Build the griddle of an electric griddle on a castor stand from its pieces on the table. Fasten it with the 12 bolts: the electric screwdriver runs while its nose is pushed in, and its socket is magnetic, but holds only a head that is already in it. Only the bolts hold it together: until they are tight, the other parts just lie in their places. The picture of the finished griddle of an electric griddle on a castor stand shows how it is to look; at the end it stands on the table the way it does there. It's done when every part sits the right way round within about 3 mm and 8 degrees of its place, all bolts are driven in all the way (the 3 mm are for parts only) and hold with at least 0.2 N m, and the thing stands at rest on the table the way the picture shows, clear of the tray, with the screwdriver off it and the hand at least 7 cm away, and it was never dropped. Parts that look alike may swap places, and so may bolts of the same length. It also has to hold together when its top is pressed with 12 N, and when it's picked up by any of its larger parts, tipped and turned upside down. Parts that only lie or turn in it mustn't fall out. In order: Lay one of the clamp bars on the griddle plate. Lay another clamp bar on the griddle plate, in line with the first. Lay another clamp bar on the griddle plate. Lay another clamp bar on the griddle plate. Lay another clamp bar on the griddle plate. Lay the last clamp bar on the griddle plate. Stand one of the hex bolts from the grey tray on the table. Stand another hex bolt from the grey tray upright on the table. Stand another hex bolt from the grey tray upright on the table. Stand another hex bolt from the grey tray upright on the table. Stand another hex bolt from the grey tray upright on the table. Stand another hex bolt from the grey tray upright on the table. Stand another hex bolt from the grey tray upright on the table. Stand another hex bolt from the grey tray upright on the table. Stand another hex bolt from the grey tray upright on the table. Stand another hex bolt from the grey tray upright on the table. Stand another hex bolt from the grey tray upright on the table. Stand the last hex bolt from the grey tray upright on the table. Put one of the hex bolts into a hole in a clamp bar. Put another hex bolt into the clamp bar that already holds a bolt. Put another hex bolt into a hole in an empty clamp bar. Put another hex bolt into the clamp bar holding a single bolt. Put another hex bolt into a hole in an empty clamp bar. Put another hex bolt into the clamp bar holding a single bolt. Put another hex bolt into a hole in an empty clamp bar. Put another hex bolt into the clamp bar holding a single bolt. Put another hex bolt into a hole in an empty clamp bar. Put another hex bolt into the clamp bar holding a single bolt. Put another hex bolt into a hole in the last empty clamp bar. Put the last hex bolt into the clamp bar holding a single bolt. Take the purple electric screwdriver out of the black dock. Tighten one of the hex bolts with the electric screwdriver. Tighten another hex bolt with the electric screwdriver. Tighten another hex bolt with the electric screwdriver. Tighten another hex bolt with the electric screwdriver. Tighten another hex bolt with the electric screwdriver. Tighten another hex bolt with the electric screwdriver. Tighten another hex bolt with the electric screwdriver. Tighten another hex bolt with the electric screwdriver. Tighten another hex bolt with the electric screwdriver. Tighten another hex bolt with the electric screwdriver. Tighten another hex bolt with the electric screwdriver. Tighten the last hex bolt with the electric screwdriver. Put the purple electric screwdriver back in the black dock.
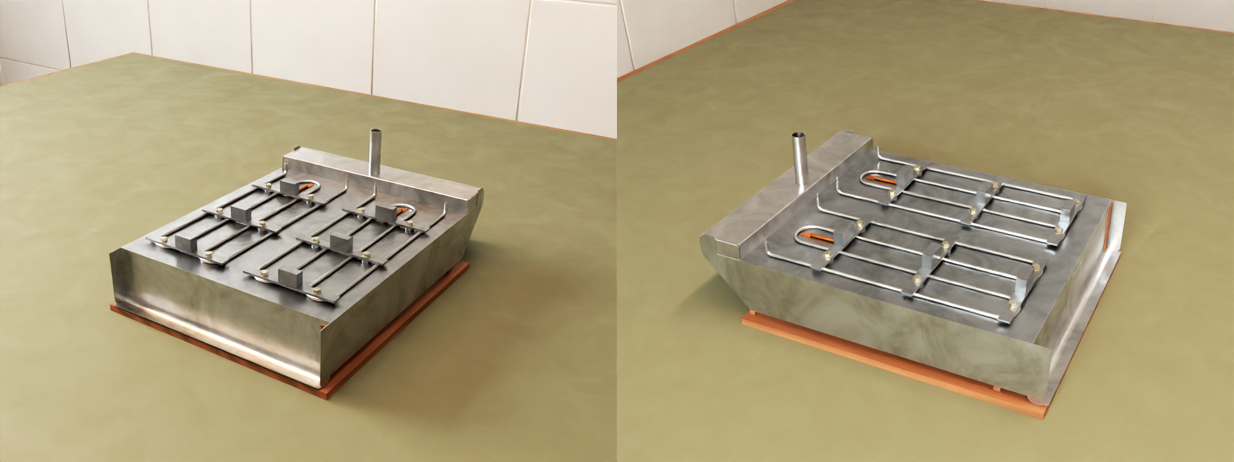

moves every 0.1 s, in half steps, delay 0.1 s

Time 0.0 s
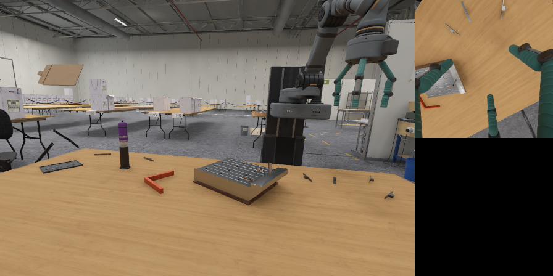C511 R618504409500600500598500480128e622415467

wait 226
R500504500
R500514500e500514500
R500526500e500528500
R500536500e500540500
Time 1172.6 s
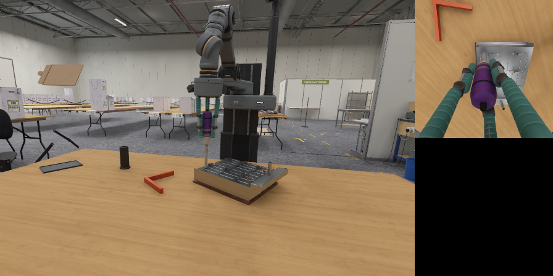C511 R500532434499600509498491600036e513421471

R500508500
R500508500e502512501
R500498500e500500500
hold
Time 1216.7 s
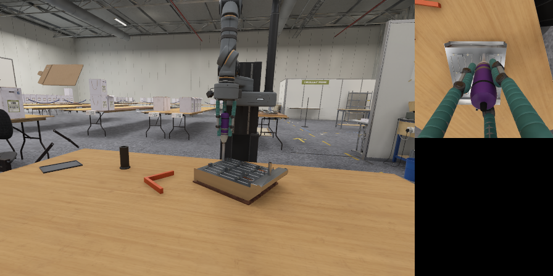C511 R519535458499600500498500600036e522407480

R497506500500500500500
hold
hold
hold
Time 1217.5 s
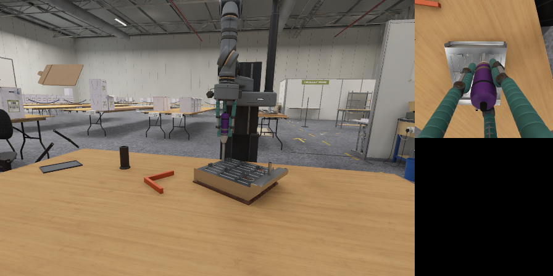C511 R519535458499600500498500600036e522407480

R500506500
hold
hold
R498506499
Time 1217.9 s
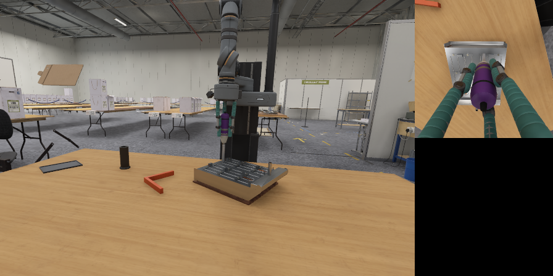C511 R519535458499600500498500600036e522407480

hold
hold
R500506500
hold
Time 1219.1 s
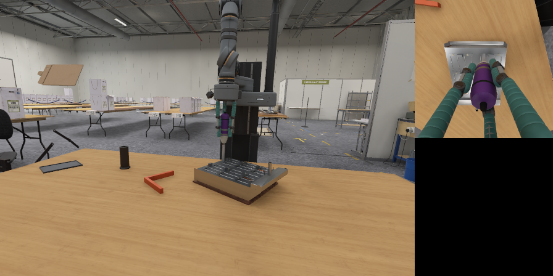C511 R519536458499600500498500600036e522407479

hold
hold
hold
hold
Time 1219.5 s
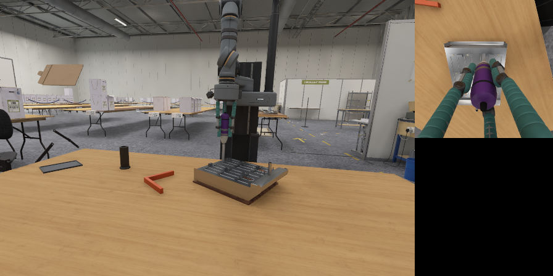C511 R519536458499600500498500600036e522407479

hold
hold
hold
hold
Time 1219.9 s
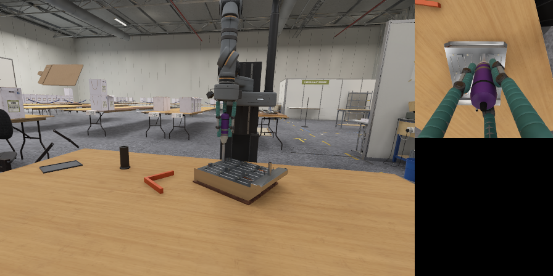C511 R519536458499600500498500600036e522407479

hold
hold
hold
hold
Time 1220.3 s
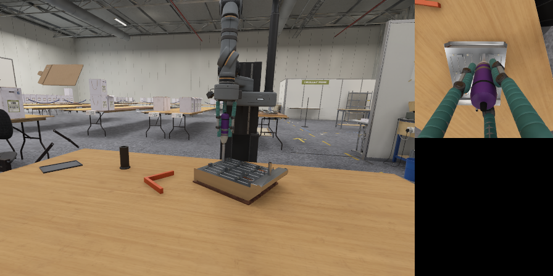C511 R519536458499600500498500600036e522407479

hold
hold
hold
hold
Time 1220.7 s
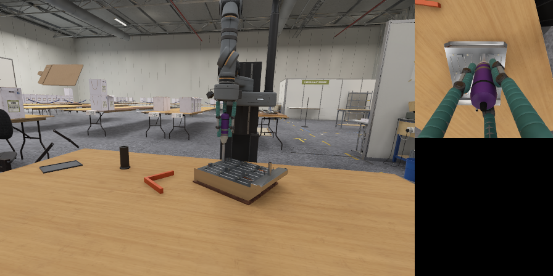C511 R519536458499600500498500600036e522407479

hold
hold
hold
R497504500
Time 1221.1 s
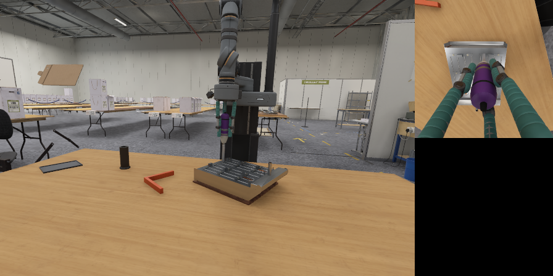C511 R519536458499600500498500600036e522407479

R498500499
R502490501
R505480504
R511474508
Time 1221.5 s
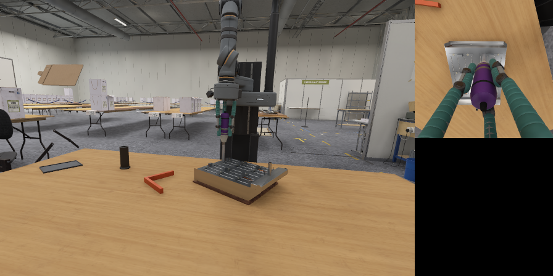C511 R519534458499600500498500600036e522405481

R522470517
R535472524
R541474528
R536480525501500498500
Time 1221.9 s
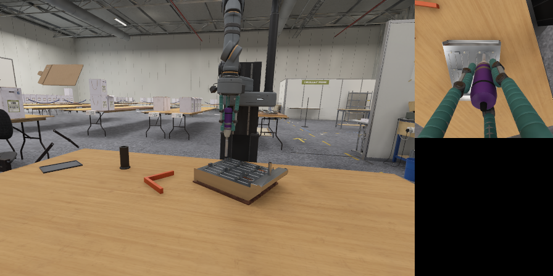C511 R523529462499600499498501600036e526401486

R525490516
R513500510e497500500
R503506502
R499506502
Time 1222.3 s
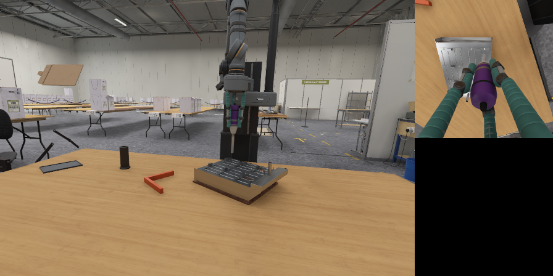C511 R529527465499600500498500600036e528399489

hold
hold
hold
R500498500
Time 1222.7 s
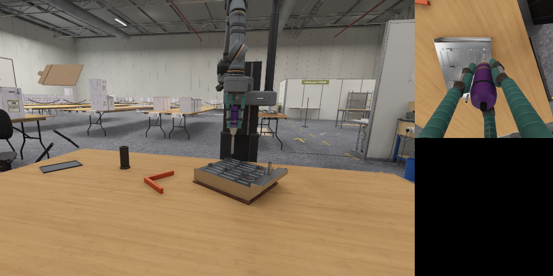C511 R529528466500600500498500600036e528399489

hold
hold
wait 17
R499500502
R494504505
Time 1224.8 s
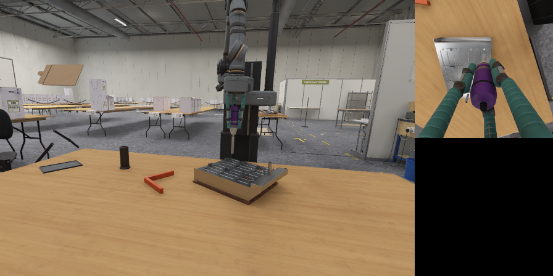C511 R529528465500600500498500600036e528400489

R487510510501500498500e485510504
R485512514500500497500
R486512512
R492508507
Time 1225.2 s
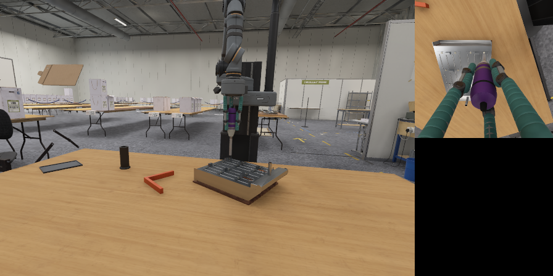C511 R526531468501600499498501600036e525401489

R499504502
Re498504503
hold
R499498502
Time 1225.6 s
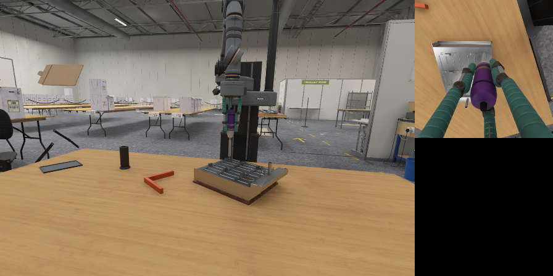C511 R526531468501600500498500600036e524402488

hold
hold
hold
hold
hold
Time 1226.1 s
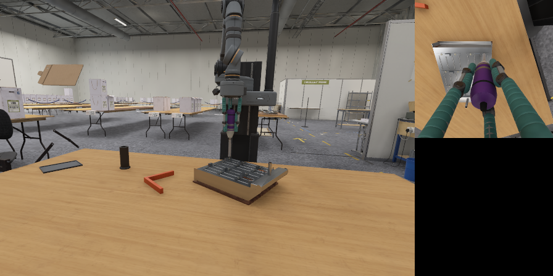C511 R526532468501600500498500600036e524402488

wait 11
R499498502500500497500
R498498503
hold
hold
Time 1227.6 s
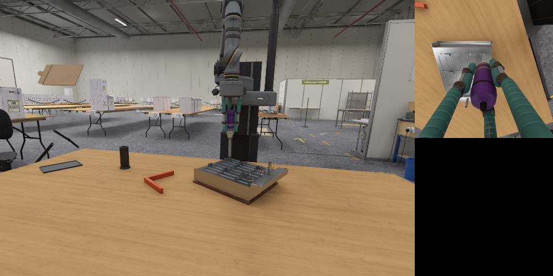C511 R526532468502600499498501600036e523402489

hold
hold
hold
hold
hold
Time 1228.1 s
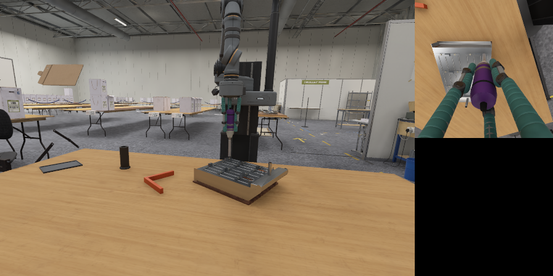C511 R526532468502600499498501600036e523402489

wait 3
R500500500e498506506
R500506500
R499510502e498514503
R500510500
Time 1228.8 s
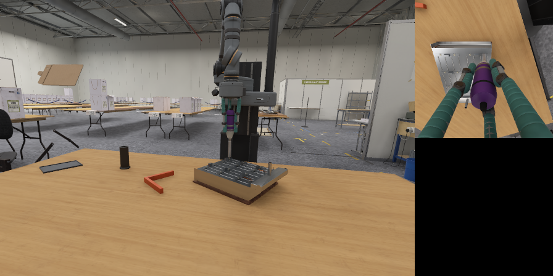C511 R526533468502600499498501600036e523404489

R500498500
hold
hold
hold
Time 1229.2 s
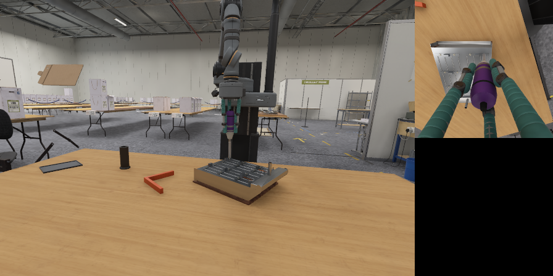C511 R526533468503600499498501600036e523404490

hold
hold
hold
hold
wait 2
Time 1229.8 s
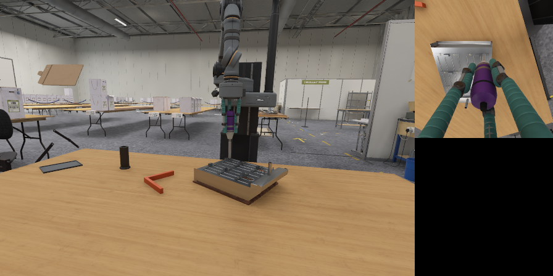C511 R526533468503600499498501600036e523404490

hold
hold
R500500500
R503500500502500504500
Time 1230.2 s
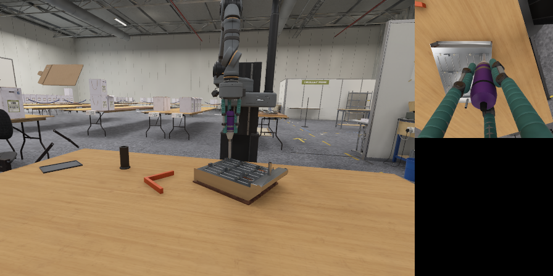C511 R526533468503600499498501600036e523404490

R503500500
R504500498
R503500500502500501500
R501500498502500501500
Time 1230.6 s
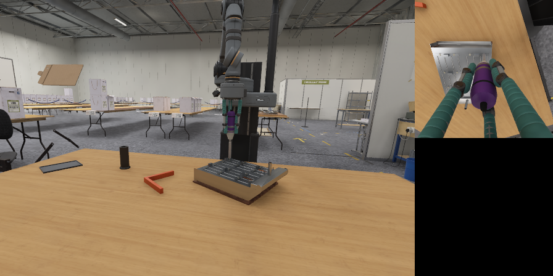C511 R526534468501600500498500600036e525405488

R501498498502500501500
hold
R502500501
hold
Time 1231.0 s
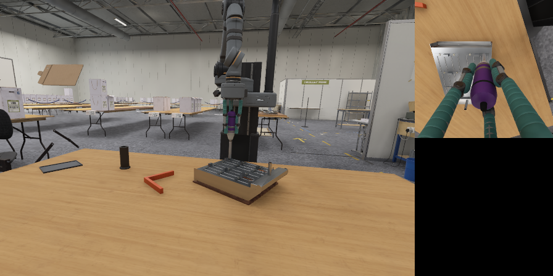C511 R527534467500600501498499600036e525405488

hold
R500500500502500501500
hold
hold
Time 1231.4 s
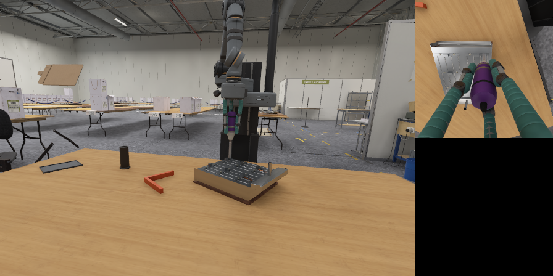C511 R527534467500600501498499600036e525405488

R499500502
hold
hold
hold
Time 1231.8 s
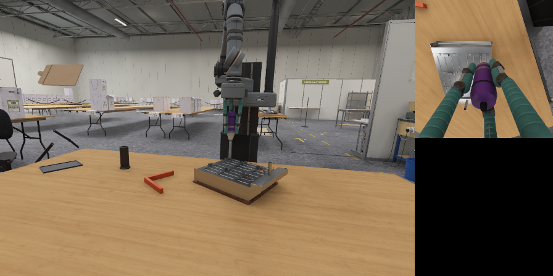C511 R527534468500600501498499600036e525405488

hold
hold
R499502502
R499504502
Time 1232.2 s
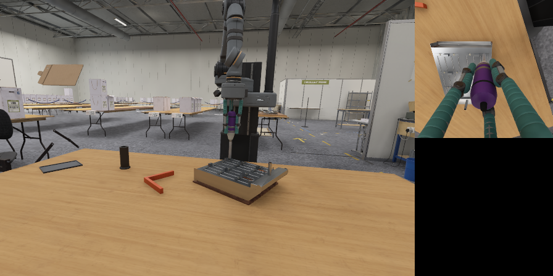C511 R527534468500600501498499600036e525405488

hold
R500504500
hold
R499506502
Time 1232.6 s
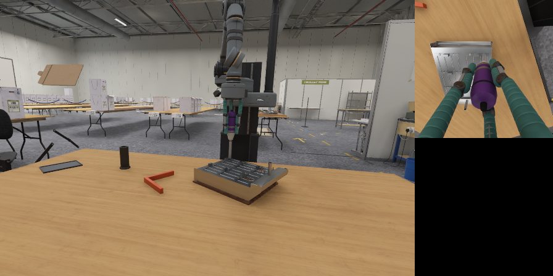C511 R527534468500600501498499600036e525405487

hold
hold
R500504500
hold
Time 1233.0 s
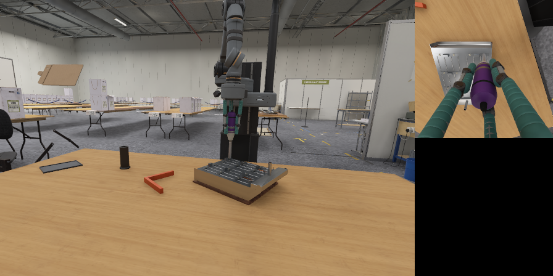C511 R527534468500600501498499600036e525405487

R500506500
hold
hold
hold
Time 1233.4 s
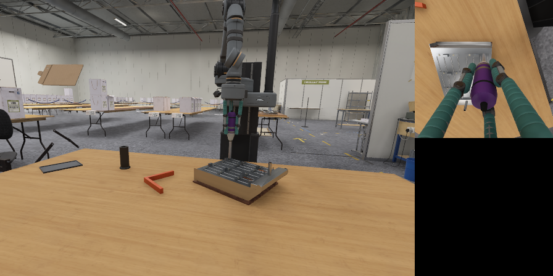C511 R527534468500600501498499600036e525405487

hold
R501506498
hold
hold
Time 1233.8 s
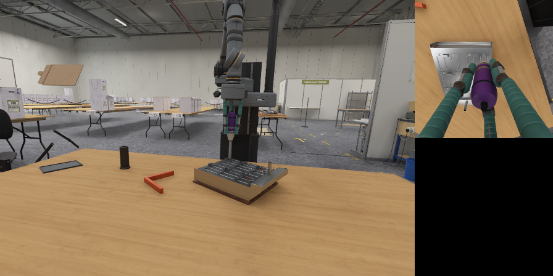C511 R527535468500600501498499600036e525405487

hold
hold
R500506500
hold
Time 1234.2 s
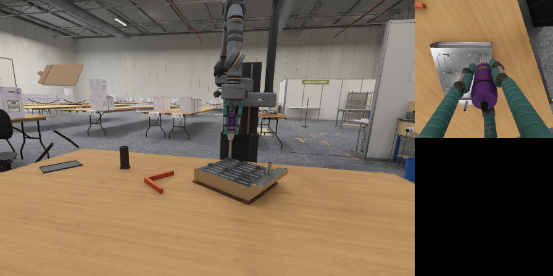C511 R527535468500600501498499600036e525405487

hold
R498506499
hold
hold
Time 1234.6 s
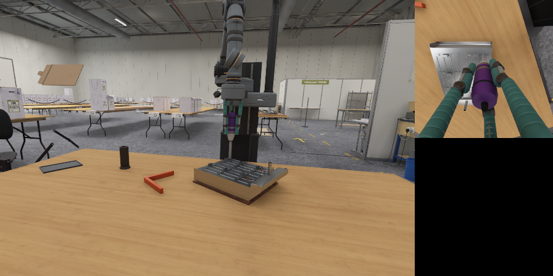C511 R527535468500600501498499600036e525406486

hold
hold
R498506499
hold
